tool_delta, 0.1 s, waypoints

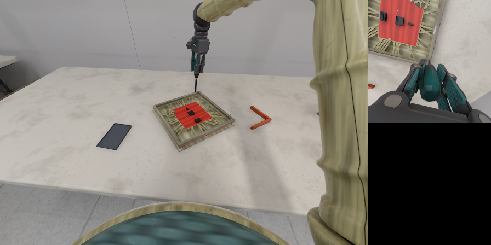R 70 311 738, -5 100 -3, -45 0 89, 27. Base. Head 6 44. Camera 1259, 0 70 71, 100 0 0

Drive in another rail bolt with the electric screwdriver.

R500501504500501500474 B500500500 E498500
